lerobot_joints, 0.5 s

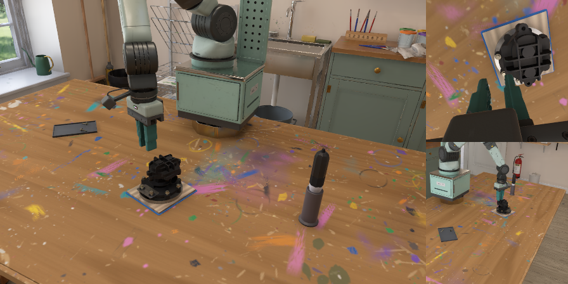R joints 26 47 36 116 -49 33 -114, 427 -11 127, -1 2 -100, 38 93 1, 22. Camera 1057 463 545, -80 -37 -47, -43 90 3
{"j1.pos": 25.9, "j2.pos": 46.9, "j3.pos": 35.5, "j4.pos": 116.2, "j5.pos": -48.9, "j6.pos": 32.8, "j7.pos": -113.8, "grip.pos": 23}

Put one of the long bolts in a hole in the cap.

{"j1.pos": 40.0, "j2.pos": 46.1, "j3.pos": 32.6, "j4.pos": 118.0, "j5.pos": -45.8, "j6.pos": 29.7, "j7.pos": -116.3, "grip.pos": 23}
